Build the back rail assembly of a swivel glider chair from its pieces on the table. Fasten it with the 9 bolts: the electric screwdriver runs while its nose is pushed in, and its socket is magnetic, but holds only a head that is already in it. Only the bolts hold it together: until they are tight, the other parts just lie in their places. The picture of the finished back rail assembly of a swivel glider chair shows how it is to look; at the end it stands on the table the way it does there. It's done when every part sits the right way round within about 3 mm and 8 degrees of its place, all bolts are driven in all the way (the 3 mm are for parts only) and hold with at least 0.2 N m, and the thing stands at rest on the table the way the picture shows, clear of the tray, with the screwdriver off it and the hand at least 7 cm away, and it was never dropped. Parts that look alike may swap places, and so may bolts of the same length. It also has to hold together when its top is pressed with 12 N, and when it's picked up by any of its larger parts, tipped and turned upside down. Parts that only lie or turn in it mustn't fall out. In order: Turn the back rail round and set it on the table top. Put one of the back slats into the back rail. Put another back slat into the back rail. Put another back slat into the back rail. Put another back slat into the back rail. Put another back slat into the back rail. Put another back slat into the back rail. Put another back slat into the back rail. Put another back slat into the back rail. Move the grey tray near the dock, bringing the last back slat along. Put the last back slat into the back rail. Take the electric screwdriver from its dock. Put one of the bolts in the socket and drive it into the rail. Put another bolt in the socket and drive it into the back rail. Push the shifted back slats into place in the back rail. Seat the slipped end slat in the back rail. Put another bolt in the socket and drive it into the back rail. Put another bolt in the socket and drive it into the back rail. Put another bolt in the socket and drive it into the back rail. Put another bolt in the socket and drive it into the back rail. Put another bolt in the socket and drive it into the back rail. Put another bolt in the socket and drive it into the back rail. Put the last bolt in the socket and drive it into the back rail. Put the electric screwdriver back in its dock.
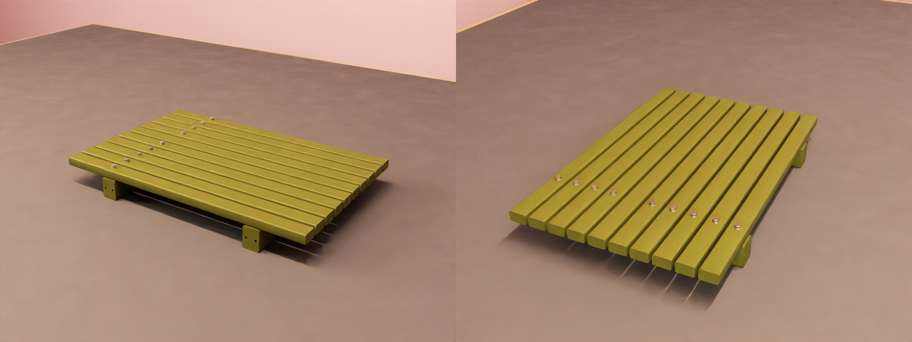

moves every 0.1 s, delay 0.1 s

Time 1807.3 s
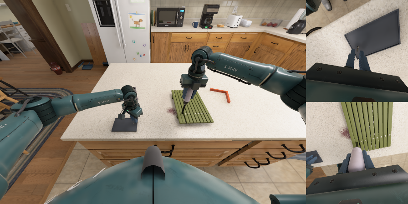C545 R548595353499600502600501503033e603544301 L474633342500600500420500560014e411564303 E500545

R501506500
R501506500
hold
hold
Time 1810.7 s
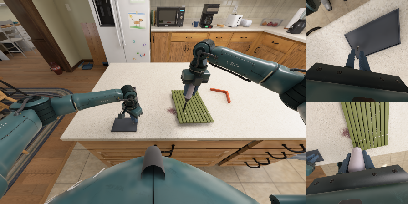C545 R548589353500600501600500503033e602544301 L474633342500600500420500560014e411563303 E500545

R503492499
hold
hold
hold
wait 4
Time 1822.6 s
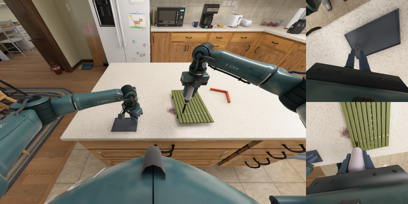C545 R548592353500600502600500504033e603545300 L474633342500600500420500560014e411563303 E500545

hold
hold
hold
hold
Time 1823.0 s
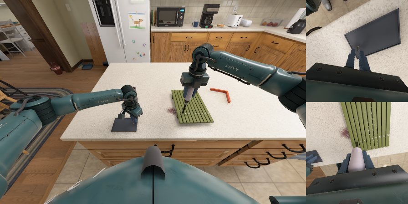C545 R548593353500600502600500504033e603545300 L474633342500600500420500560014e411563303 E500545

hold
hold
hold
hold
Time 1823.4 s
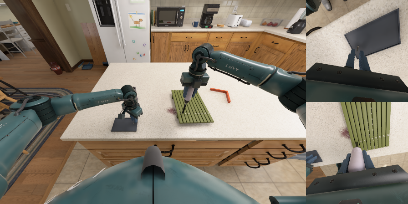C545 R548593353500600502600500504033e603545300 L474633342500600500420500560014e411563303 E500545

hold
hold
hold
hold
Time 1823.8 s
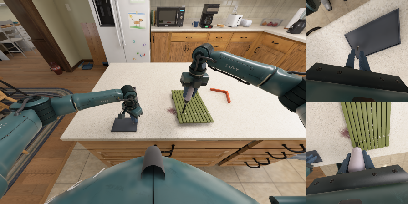C545 R548593353500600502600500504033e603545300 L474633342500600500420500560014e411563303 E500545

hold
R499499500
hold
hold
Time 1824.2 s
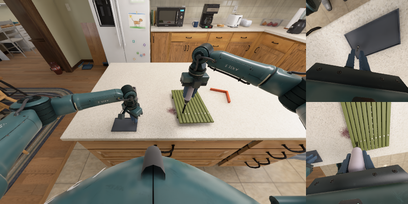C545 R548593353500600502600500504033e603545300 L474633342500600500420500560014e411563303 E500545

hold
hold
hold
hold
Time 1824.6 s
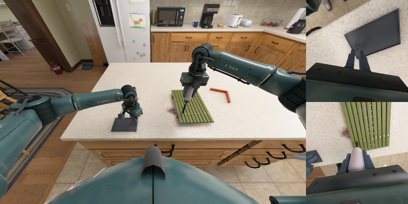C545 R548593353500600502600500504033e603545300 L474633342500600500420500560014e411563303 E500545

hold
hold
hold
hold
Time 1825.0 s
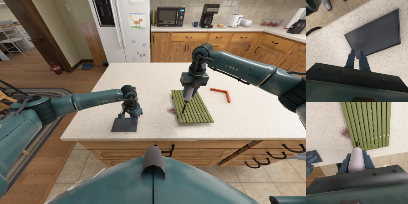C545 R548593353500600502600500504033e603545300 L474633342500600500420500560014e411563303 E500545

hold
hold
hold
hold
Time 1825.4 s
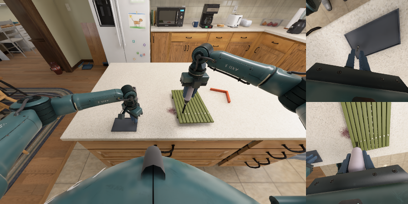C545 R548593353500600502600500504033e603545300 L474633342500600500420500560014e411563303 E500545

R501499499
hold
hold
hold
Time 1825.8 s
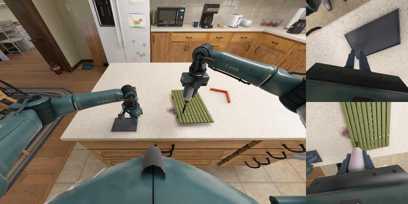C545 R548593353500600502600500504033e603545300 L474633342500600500420500560014e411563303 E500545

hold
hold
hold
hold
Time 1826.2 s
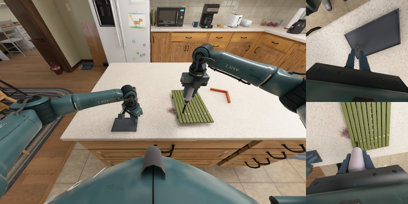C545 R548593353500600502600500504033e603545300 L474633342500600500420500560014e411563303 E500545

hold
hold
hold
hold
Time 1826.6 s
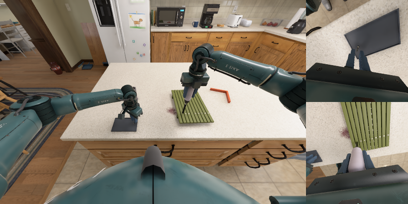C545 R548593353500600502600500504033e603545300 L474633342500600500420500560014e411563303 E500545

hold
R500502500
R499505500
R499507500
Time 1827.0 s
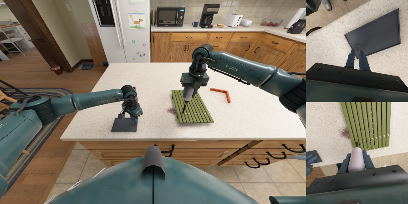C545 R548594353500600502600500504033e603546300 L474633342500600500420500560014e411563303 E500545

R500507500
R500508500
hold
hold
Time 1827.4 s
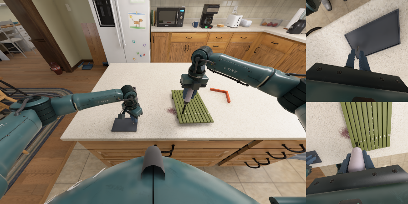C545 R548595353500600502600500504033e603546300 L474633342500600500420500560014e411564303 E500545

hold
hold
R500505500
hold
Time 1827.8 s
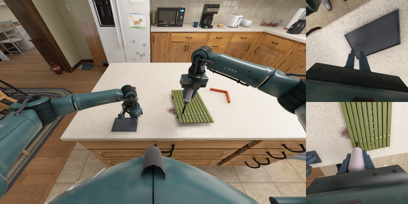C545 R548595353500600502600500504033e603546300 L474633342500600500420500560014e411564303 E500545

R500506500
hold
hold
hold
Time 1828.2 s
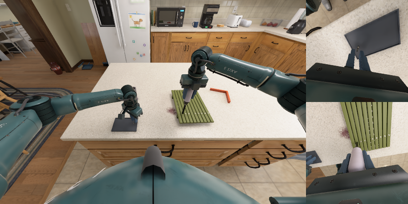C545 R548595353500600502600500504033e603546300 L474633342500600500420500560014e411564303 E500545

hold
hold
hold
hold
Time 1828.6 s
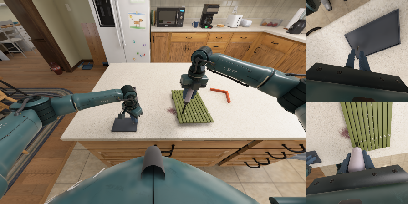C545 R548595353500600502600500504033e603546300 L474633342500600500420500560014e411564303 E500545

hold
Re499514499
R500505500
R500506500
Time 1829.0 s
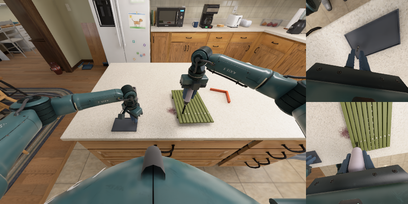C545 R548595353500600502600500504033e602549300 L474633342500600500420500560014e411564303 E500545

hold
hold
R500506500
hold
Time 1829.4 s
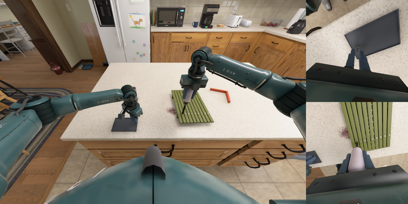C545 R548595353500600502600500504033e602550300 L474633342500600500420500560014e411564303 E500545

hold
hold
hold
R500506500
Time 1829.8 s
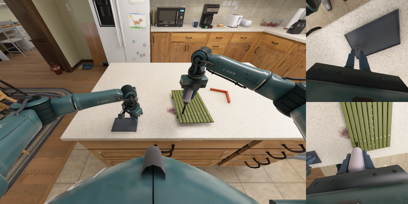C545 R548595353500600502600500504033e602550300 L474633342500600500420500560014e411564303 E500545

hold
L499501499500500500486
L497503497
L495505496
